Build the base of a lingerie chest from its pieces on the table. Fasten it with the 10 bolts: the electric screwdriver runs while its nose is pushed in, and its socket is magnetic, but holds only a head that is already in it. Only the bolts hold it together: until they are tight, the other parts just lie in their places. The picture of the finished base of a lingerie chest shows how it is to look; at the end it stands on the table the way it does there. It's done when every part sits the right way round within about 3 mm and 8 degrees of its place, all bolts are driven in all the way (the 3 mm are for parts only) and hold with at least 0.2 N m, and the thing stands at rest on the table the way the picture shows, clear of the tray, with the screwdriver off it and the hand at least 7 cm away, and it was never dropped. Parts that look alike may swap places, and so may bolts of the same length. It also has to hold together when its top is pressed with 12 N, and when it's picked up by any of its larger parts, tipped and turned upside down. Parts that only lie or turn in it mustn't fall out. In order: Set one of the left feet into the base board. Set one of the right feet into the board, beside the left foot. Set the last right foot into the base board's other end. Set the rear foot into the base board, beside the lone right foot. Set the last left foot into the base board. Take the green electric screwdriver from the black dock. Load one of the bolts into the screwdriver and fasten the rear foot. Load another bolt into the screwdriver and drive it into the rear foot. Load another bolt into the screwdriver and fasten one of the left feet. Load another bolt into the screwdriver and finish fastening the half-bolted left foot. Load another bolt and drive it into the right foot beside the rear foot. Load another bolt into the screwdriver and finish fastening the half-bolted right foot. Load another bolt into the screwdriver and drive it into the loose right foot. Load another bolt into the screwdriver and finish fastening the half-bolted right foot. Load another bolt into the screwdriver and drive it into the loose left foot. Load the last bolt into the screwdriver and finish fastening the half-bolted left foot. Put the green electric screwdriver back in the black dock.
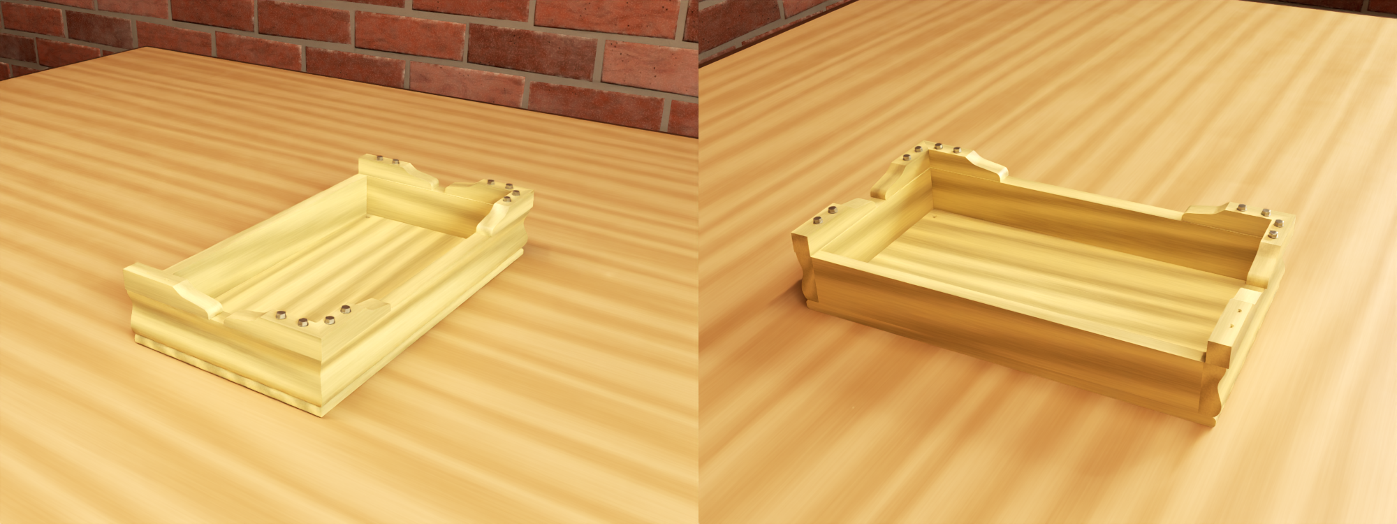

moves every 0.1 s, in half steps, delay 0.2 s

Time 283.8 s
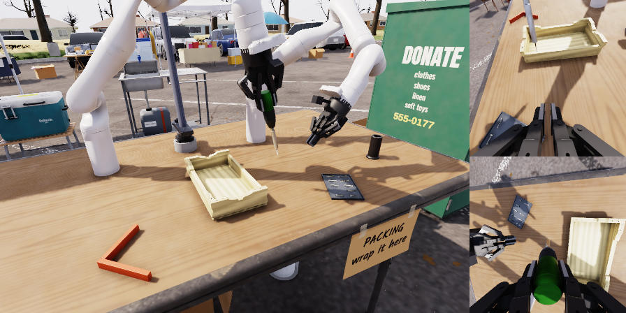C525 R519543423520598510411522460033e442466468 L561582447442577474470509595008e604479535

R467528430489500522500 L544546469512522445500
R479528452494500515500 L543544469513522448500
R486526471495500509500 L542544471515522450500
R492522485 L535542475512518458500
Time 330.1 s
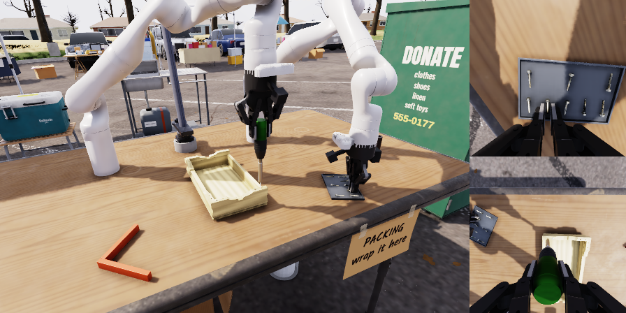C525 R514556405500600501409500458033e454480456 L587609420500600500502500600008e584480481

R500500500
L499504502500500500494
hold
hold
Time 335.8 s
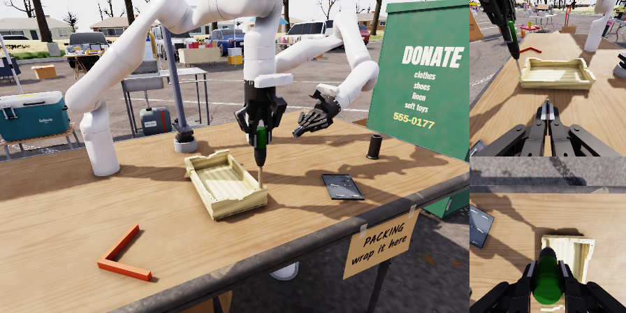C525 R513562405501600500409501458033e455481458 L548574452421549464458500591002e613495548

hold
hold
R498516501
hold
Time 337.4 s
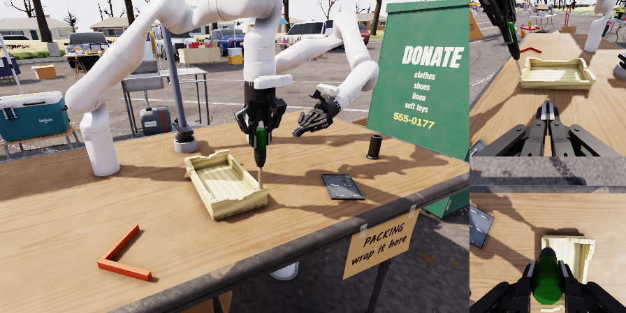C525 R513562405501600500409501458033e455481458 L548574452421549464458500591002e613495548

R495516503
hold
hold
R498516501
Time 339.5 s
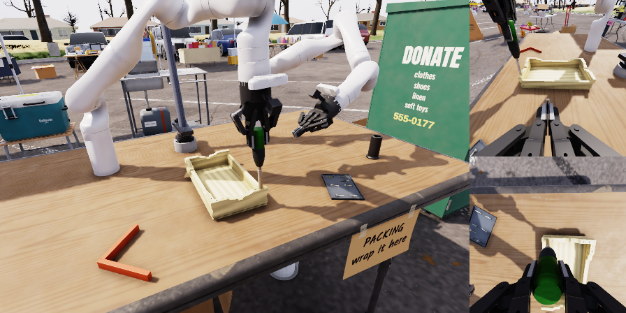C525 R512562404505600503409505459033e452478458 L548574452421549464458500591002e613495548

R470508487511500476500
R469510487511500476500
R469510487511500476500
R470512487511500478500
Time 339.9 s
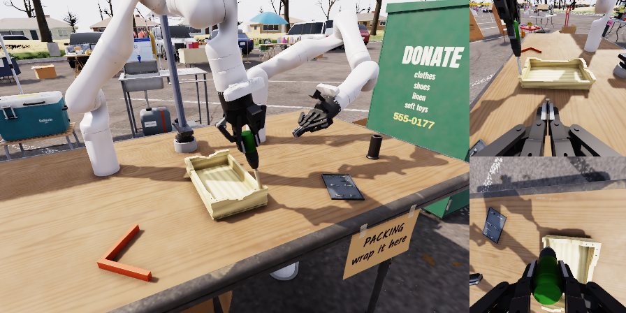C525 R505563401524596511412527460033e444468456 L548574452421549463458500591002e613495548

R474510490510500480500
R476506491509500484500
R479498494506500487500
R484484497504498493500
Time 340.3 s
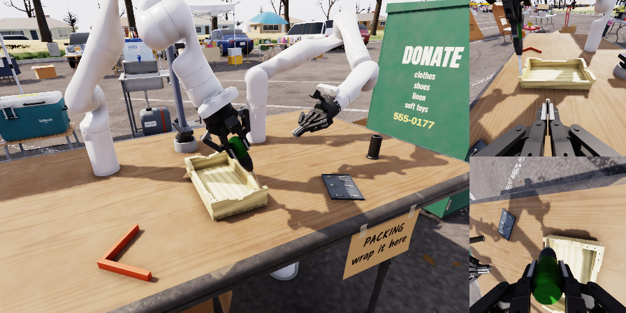C525 R499565398541589519419545463033e436462449 L548574452421549464458500591002e613495548

R491472502499494496500
R502462513494488498500
R515460527490482497500
R531456544487474496500e491484539
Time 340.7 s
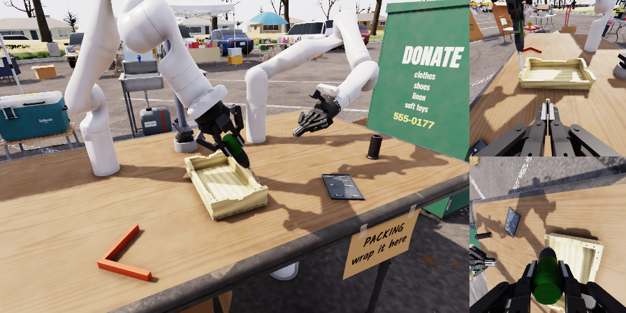C525 R496562399545587521422549461033e431460446 L548574452421549464458500591002e613495548

R538460555482470497500
R545460561482468497500
R546456564483466495500
R546458564483466495500
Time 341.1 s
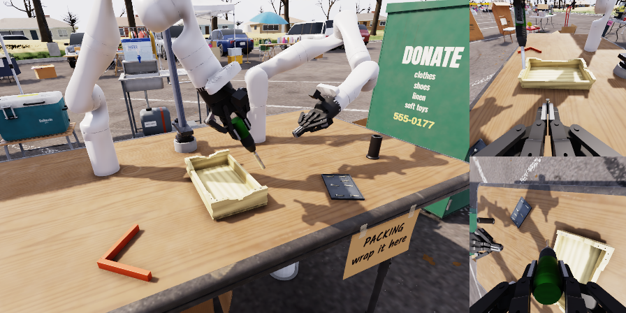C525 R503553408543588521433546442033e429456453 L548574452421549464458500591002e613495548

R546458564483466495500
R546458564483466495500
R544460563483466495500e502498534
R546458564483466495500
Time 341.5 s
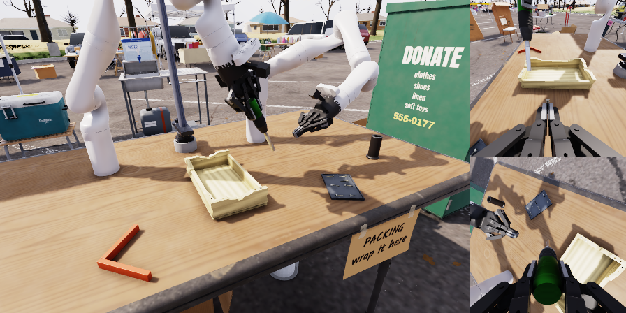C525 R512545422541589519451539422033e427454460 L548574452421549464458500591002e613495548

R544462563483466495500
R543470561487468496500
R539478551488474497500
R531490536490480497500
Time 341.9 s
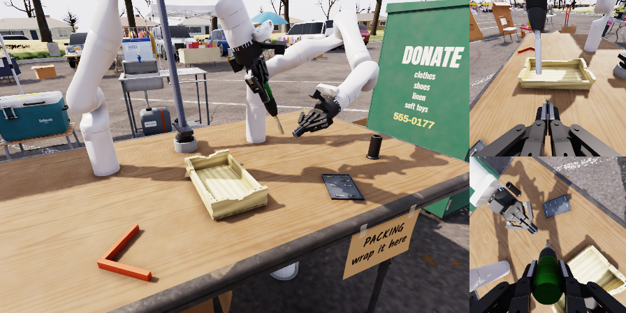C525 R520538434539590518471531409033e428454467 L548574452421549464458500591002e613495548

R524502526494486498500
R517508513
R510512507
R508510502501500498500
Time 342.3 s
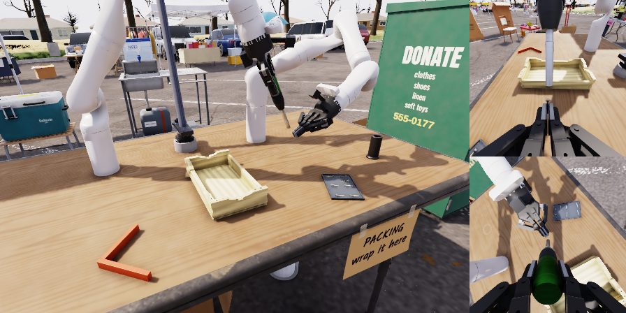C525 R527535442538591518487524404033e430456469 L548574452421549464458500591002e613494548

R503506503
R502502501
R500498500
hold
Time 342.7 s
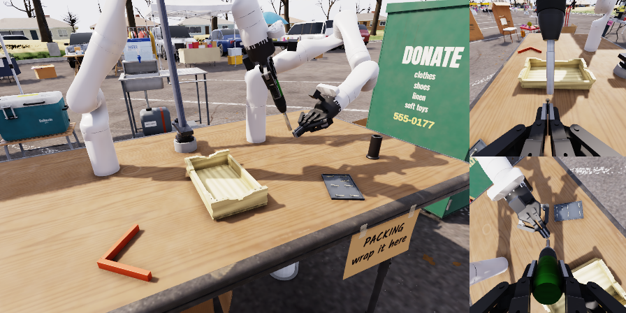C525 R528538443538591518487524404033e432457469 L548574452421549464458500591002e613494548

hold
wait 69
R504500499
R513500500
R513502500
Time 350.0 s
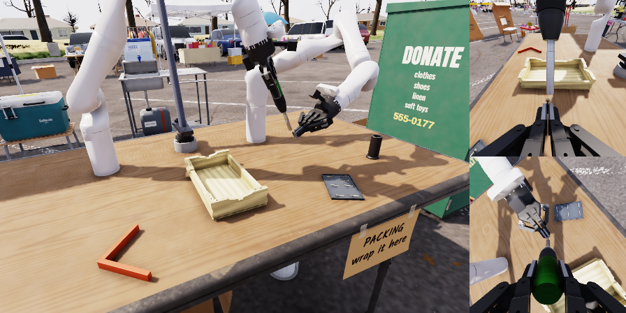C525 R528538443538591518487524404033e432457469 L548574452421549464458500591002e613495548

R508500500 L502498501
R502502499
hold
R500502500
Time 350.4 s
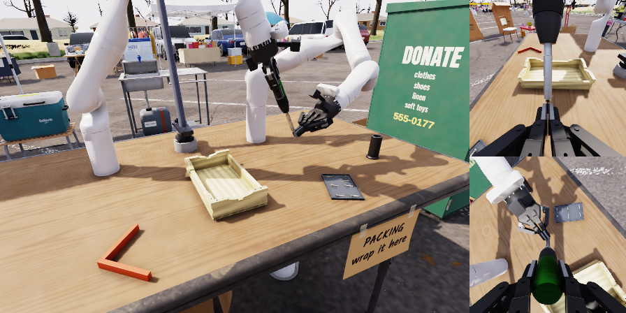C525 R530538443538591518487524404033e433458469 L548574452421549464458500591002e613494548

R502502501
hold
R502504501 L498500499
R502504501504510501500
R501502502511528505500
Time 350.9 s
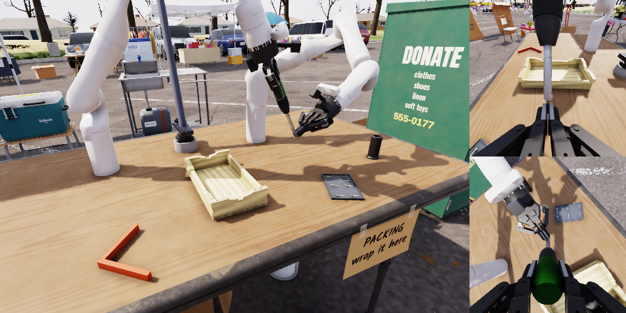C525 R531539443538591518487524404033e434458469 L548574452421549464458500591002e613494548

R499502502518544509500e513510520
R499502502520550510500
R500502500520550510500
R502502501520550510500
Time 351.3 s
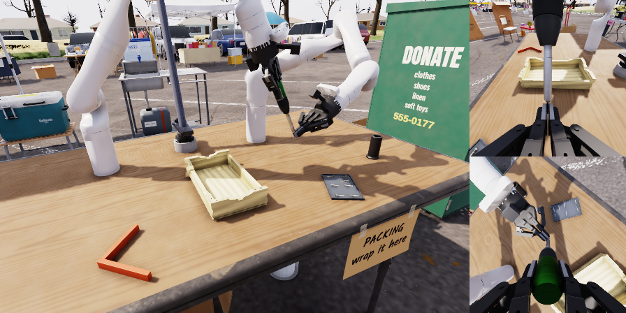C525 R531539444538591518469530410033e435459471 L548574452421549464458500591002e613494548

R500502500520550510500e511510514
R500502500520548510500
R500502500521548508500
R502502501521548508500
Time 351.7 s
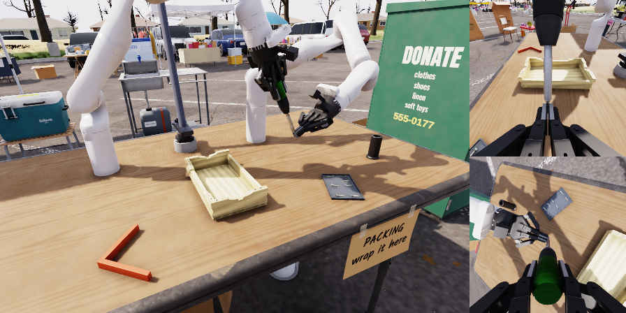C525 R531539444537591518437539433033e436460474 L548574452421549464458500591002e613494548

R502502501515534506500
hold
hold
hold
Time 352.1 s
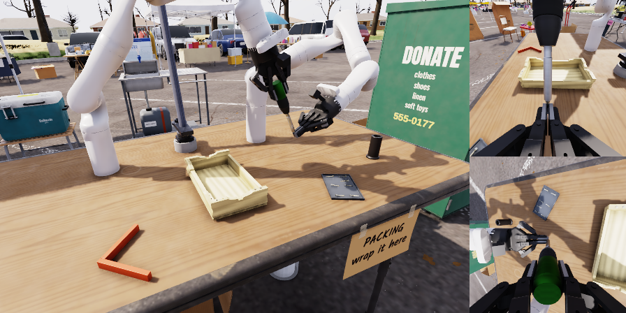C525 R531539443538591518417542462033e437461475 L548574452421549464458500591002e613494548

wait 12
R500500500
hold
R498498499
R496496499498496499500
R496494499494490498500
R498494501491480495500
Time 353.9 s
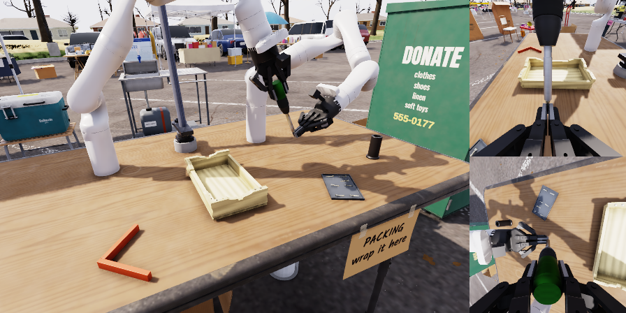C525 R531539443538591518417542463033e437461475 L548574452421549464458500591002e613494548

R498494501489472495500 L502502501
R498494499487470494500
R498494499487470494500e498498499
R498496501490470493500
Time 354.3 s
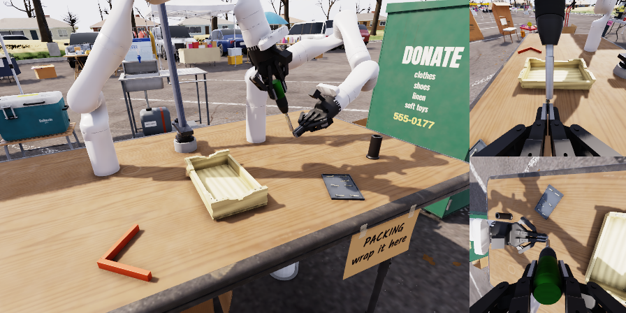C525 R530538444537591518425540447033e436460475 L548574452421549464458500591002e613494548

R497498503489470495500
R498498499487472494500
R498494501488472492500
R498496501491476495500
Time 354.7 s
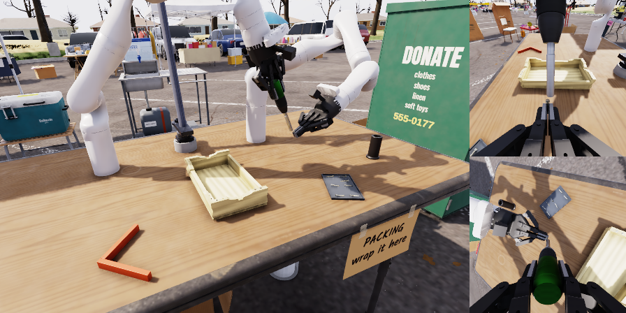C525 R530538444537591518441538429033e435460474 L548574452421549464458500591002e613495548

R498498499493484496500
R500498500496492499500
hold
hold
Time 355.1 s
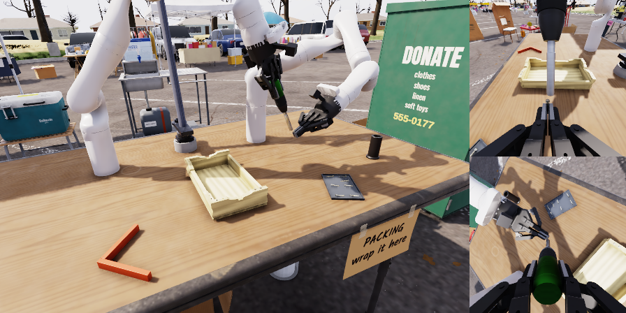C525 R529538444538591517454535418033e434458473 L548574452421549464458500591002e613495548

hold
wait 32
R502498501
R506496502499498504500
R510496501498498506500
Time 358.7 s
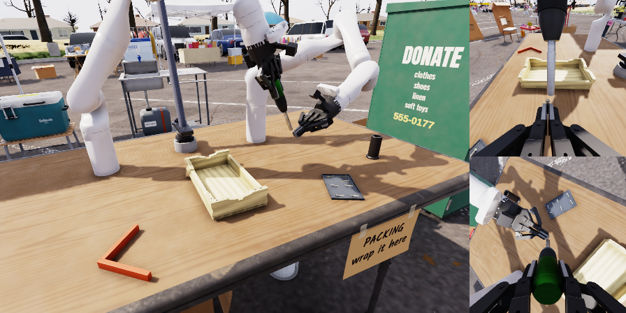C525 R529538444537591517454535418033e434458473 L548574452421549464458500591002e613495548

R510496501498500506500
R511496499498500506500
R511496499498500506500
R510496501498500506500
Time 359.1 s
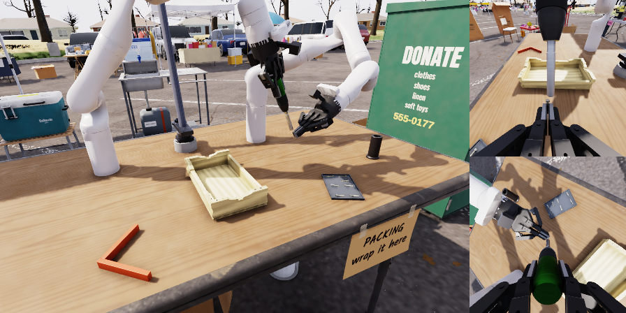C525 R531537444534593517453532418033e437461472 L548574452421549464458500591002e613494548

R512498501499500504500
R510498501499500502500
R504500501
hold
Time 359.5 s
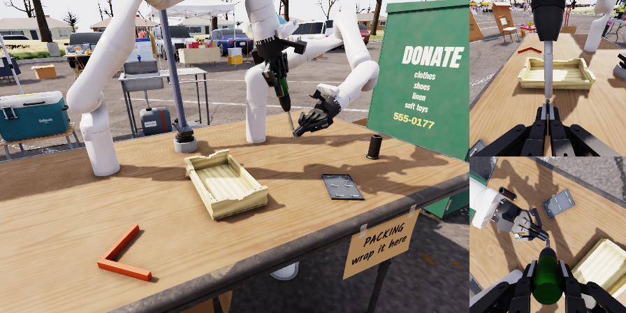C525 R533537444530594516452529417033e441464471 L548574452421549464458500591002e613494548

R499500502
hold
R500500500
R500502500
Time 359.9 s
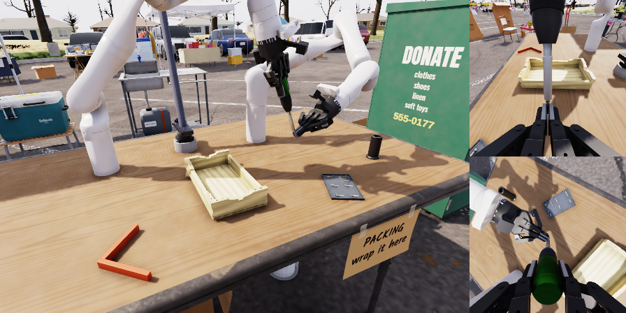C525 R534537445530594515452529417033e442465471 L548574452421549464458500591002e613495548

R502504501
hold
R502502501
R500500500505516504500
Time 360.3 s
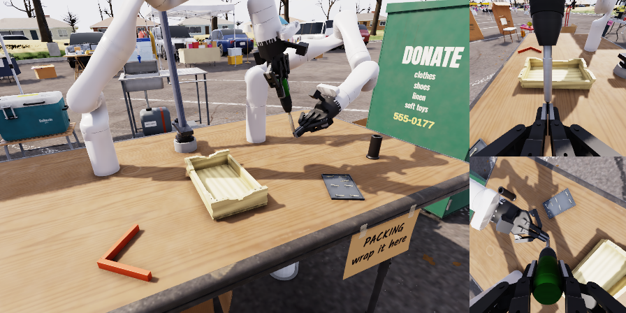C525 R534538445530594515452529417033e442465471 L548574452421549464458500591002e613495548

R500500500511536505500
R500500500515548506500e509510519
R500500500516550509500
R499500502516552509500
